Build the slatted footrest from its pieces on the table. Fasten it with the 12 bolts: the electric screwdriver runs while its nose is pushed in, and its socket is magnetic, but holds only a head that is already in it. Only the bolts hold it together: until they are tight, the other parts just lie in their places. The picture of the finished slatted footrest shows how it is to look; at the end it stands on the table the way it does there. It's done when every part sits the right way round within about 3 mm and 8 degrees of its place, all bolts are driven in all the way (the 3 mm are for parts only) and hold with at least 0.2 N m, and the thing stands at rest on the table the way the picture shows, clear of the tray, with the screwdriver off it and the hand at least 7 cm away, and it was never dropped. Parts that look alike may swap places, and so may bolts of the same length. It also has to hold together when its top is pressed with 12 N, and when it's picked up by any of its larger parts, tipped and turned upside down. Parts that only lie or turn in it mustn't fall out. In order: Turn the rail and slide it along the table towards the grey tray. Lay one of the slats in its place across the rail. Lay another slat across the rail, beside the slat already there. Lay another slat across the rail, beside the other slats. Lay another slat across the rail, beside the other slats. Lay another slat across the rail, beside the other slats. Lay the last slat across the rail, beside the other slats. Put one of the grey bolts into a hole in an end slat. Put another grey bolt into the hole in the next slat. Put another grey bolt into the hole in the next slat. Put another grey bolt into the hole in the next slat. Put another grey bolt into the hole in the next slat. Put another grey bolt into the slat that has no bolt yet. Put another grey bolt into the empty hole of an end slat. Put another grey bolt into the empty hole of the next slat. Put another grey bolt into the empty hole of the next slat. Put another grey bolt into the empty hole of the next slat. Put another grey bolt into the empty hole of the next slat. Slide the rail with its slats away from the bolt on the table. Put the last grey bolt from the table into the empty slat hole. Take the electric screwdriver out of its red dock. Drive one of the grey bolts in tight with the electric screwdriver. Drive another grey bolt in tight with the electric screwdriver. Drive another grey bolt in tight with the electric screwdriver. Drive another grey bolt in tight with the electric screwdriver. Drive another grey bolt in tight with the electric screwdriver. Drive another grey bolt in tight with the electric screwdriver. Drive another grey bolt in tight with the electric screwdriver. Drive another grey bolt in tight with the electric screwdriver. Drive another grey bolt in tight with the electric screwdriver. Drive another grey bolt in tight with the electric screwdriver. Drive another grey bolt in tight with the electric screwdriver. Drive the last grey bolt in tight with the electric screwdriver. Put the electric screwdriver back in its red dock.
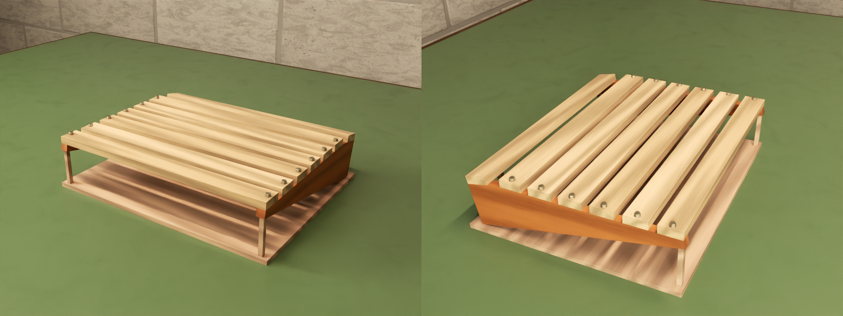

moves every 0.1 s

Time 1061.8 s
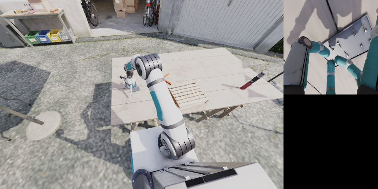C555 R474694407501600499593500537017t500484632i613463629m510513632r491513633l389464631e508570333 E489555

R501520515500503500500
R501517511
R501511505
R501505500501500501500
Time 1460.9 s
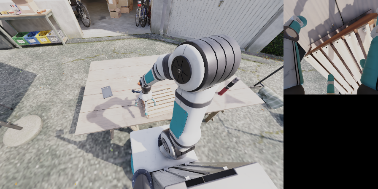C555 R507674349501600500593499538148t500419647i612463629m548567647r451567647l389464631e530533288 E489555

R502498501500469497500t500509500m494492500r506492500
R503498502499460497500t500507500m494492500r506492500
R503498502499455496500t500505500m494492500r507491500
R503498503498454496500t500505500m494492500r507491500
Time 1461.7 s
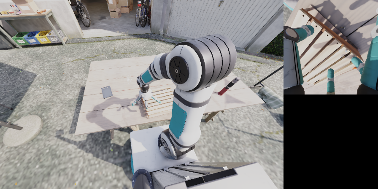C555 R509672352512599502488499599108t500436647i612463629m536550647r465548647l389464631e529533289 E489555

R503498503495454495500t500497500m500500499r500499500
R503498502495454494500t500500499i498501502m497496500r503496500l500500499
R503498502494454494500t500501499i494502505m497495499r504495499l502501502
R503497502493454494500t500504500l504501503
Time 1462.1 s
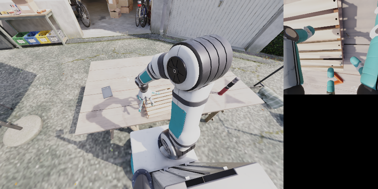C555 R510672353518598504429511569100t500437646i609465632m533546647r468544646l392465634e528534289 E489555

R504497503492454494500t500504500i494502505m498496500r502498500l503501502
R504498503492454494500t500504500i505498496m501502500r498503500l495498495
R503498503492455495500i506498495
R503498502492460495500
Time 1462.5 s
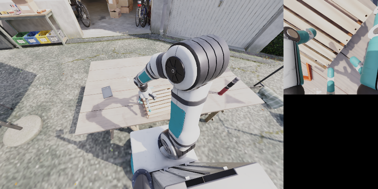C555 R511671355523597505404521516098t500441646i611464631m533546646r467545646l390464631e527534290 E489555

R503498501493467495500
R502499501495476496500
R502499500497484498500
R502499500
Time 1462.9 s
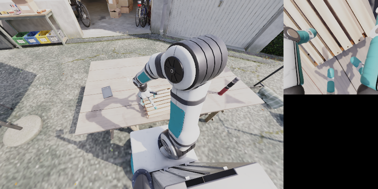C555 R512670355526596507407527476100t500442646i613463629m534547646r466546646l387464629e527534290 E489555

R502499500500498500500
hold
R501499499
hold
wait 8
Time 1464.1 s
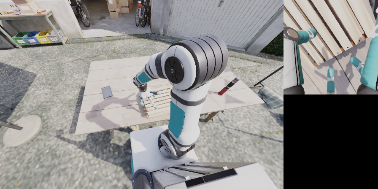C555 R512670355526596507407527476100t500442646i613463629m534547646r466546646l387463629e527534290 E489555

R501501499
R501503499
R501506500
R501509500
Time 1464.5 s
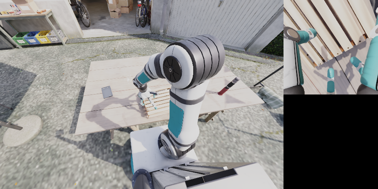C555 R512672355526596507407527476100t500442646i613463629m534547646r466546646l387463629e526534291 E489555

R501513500
R501516499
R502516499
R502515499
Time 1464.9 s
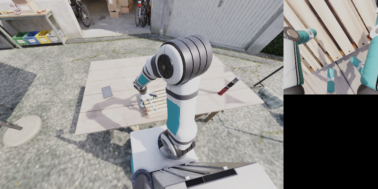C555 R512678355526596507407527476100t500442646i613463629m534547646r466547646l387463629e524537296 E489555

R503512500
R504510501
R506506501
R508503501
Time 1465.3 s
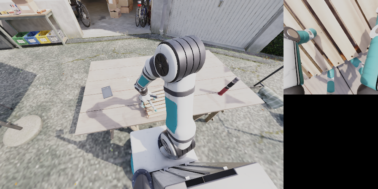C555 R514683356526596507407527476100t500442646i613463629m534547646r466547646l387463629e522538300 E489555

R511500502
R513499502
R514499503
R516502503m499495501r500494501
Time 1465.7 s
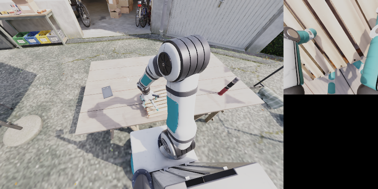C555 R518682358524597507406525476109t500442646i613463629m535553646r465554645l387463629e525538300 E489555

R518504503m498492501
R518503503r502493501
R517503503500500498500
R517502503m499496501
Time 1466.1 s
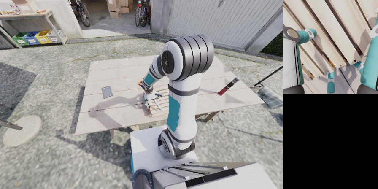C555 R523683359524597507406525476104t500442646i613463629m535550646r465551646l387463629e527538301 E489555

R518502503r501496501
R519503503r501493501
R518502503
R517503503r502493501
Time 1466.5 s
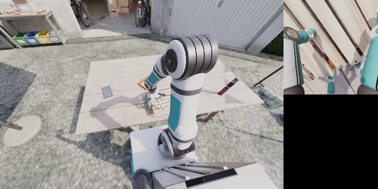C555 R530682360523597506406524476107t500442646i613463629m536551646r464552646l387463629e530537301 E489555

R516503503
R514502503
R513501503
R512502502
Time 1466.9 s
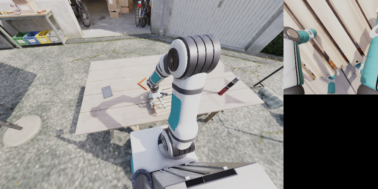C555 R534682362524597506406524475108t500442646i613463629m536553646r464554646l387463629e531537302 E489555

R512503501
R510504501
hold
Rm498493500r502491500
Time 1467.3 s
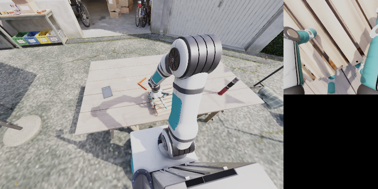C555 R536683362523597506406524476108t500442646i613463629m536552646r464554646l387463629e532538302 E489555

Rm498492500
Rr503490500
R504502499
Rr502492501
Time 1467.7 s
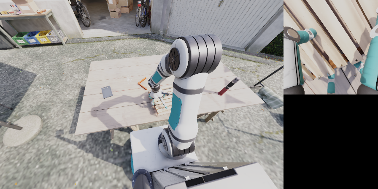C555 R536683362523597507406524476105t500442646i613463629m535550646r465551646l387463629e532537302 E489555

R501502498r502493501
R496501497
R495496497
R495487498r502495500
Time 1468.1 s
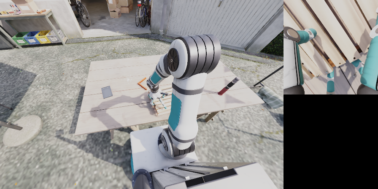C555 R534682361525597506407526476099t500442646i613463629m534546647r466546647l387463629e531537301 E489555

R498477498m500501500
R500470498r500501500
R501476498
R501489499
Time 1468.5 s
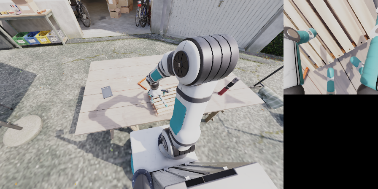C555 R533672361526596507407526476099t500442646i613463629m534546646r466546647l387463629e532534293 E489555

hold
hold
hold
hold
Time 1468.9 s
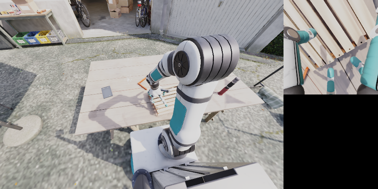C555 R533672361526596506407526476100t500442646i613463629m534546646r466546647l387463629e533534292 E489555

hold
hold
hold
hold
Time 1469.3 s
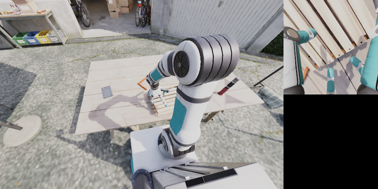C555 R533672361526596506407526476100t500442646i613463629m534547646r466546647l387463629e532534292 E489555

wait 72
Rm501501500r499501500
Rt500495501m504506501r496506501
Rt500483503m509513502r490515502
Rt500475502m515521501r487518501
Rt500475499m515520499r487517499
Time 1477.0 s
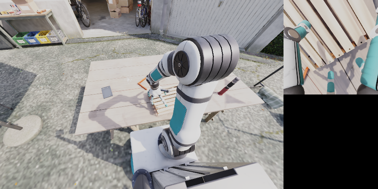C555 R533672361526596506407526476140t500421649i613463629m546563649r455562649l387463629e532534292 E489555

hold
Rm505506498r495506499
Rr496505499
Rt500499499
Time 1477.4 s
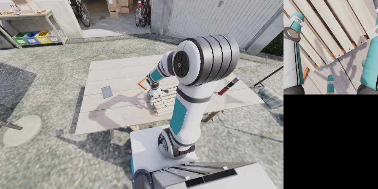C555 R533672361526596506407526476158t500411647i613463629m553572647r448571647l387463629e532534292 E489555

Rm500501500
Rt500502500m499499500r501499500
R502500501501504501500t500506500m497496500r503496500
R502500502502510502500t500509500m495493500r505493500
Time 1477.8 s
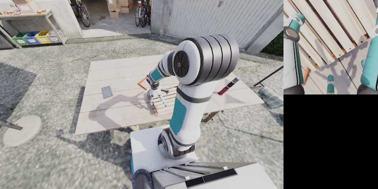C555 R534672361525597506406526480156t500414647i613463629m551570647r449570647l387463629e533534292 E489555

R503501504503517503500t500510500m494492500r506492500
R504503506504524504500t500510500m494491500r506492500
R504504508506532505500t500507500m494491500r506492500
R504505510507538505500t500505500m493491500r506492500
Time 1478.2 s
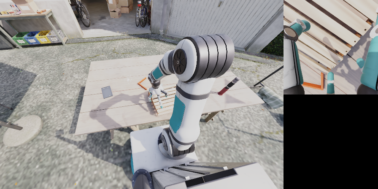C555 R534674364521598504404520520131t500426647i613463629m543559647r457559647l387463629e533535295 E489555

R505505511506542505500t500505500m493491500r506492500
R505505511506542505500t500506500m493491500r506491500
R505504510506542505500t500507500m493491500r506491500
R505504509505541505500t500508500m493491500r507491500
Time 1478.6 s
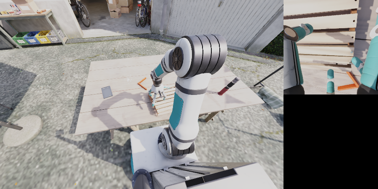C555 R536676369516599501434510574109t500433647i613463629m535548647r464549647l387463629e534537301 E489555

R504504508504537504500t500508500m493490500r507491500
R503504507503531503500t500508500m493490500r507491500
R502502505502523503500t500508500m493490498r507491500
R502501502502515502500t500508500m493490494r507491496
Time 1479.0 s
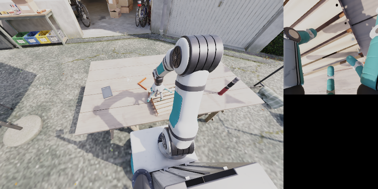C555 R537678371511599499469505595084t500444647i613463629m526536646r472539647l387463629e535539305 E489555

R502500501501507501500t500509500m493491490r507490492
Rt500510500m494491488r507491489
R501499500500500500500t500511497m494492491r506492489
Rt500511493m498496495r503496494
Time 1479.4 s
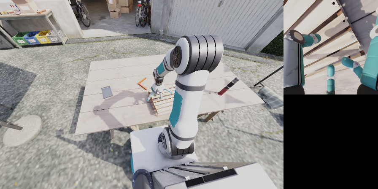C555 R537678372511599499473504596056t500456645i613463629m518525633r481527635l387463629e536539305 E489555

Rt500511490m498497499r502496497
Rt500510489r502497499
Rt500509494m499500500r500500499
Rt500501500i497501502m498497498r502498498l503501503
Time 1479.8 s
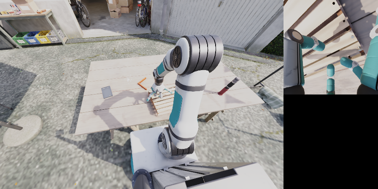C555 R537678372511599499473504596045t500469634i612463629m517524633r482525633l387463629e536539305 E489555

Rt500499502i494502505r502498499l506502505
Rt500499501i494502505r502497499l506502505
Rt500501499i495502504m499499500l506502505
Rt500502498i494502504l506502505
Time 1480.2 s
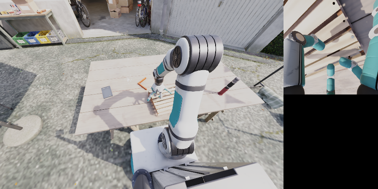C555 R537678372511599499473504596041t500468636i606466635m516521631r484522632l394466635e536539305 E489555

Rt500503497i506498495m501502502r499501501l494498495
Ri506498495
hold
Ri504499497m501501500
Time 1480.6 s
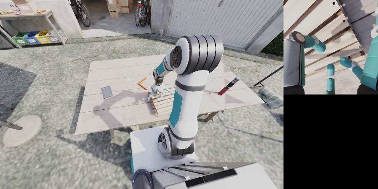C555 R537678372511599499473504596042t500470633i610464631m517523633r483523632l388464630e536539305 E489555

hold
hold
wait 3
R500500499
R500502499
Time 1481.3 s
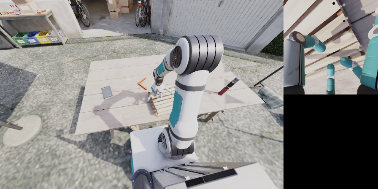C555 R537678372511599499473504596042t500470633i613463629m517523633r483523633l388464630e535539305 E489555

R501505499
R501509499
R501512499
R501513499
